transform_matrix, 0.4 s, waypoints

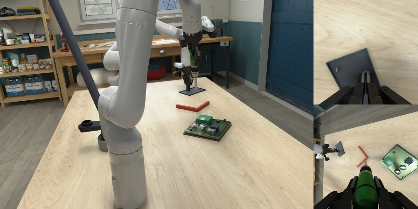R 387 110 1061, 17 44 -88, 4 -90 -44, 37. L 485 591 788, 0 0 -100, -14 99 0, 2. Camera 71 -945 1265, 12 93 -34, 99 -16 -7
right matrix: 0.984 0.041 0.174 0.387 -0.041 -0.896 0.442 0.110 0.174 -0.442 -0.880 1.061; gripper: 0.037
left matrix: -0.990 -0.141 0.001 0.485 -0.141 0.990 0.002 0.591 -0.001 0.002 -1.000 0.788; gripper: 0.002

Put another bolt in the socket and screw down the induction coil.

right matrix: 0.984 0.041 0.175 0.387 -0.042 -0.895 0.444 0.110 0.175 -0.444 -0.879 1.062; gripper: 0.028
left matrix: -0.986 -0.167 -0.003 0.484 -0.167 0.986 -0.019 0.586 0.006 -0.018 -1.000 0.802; gripper: 0.000
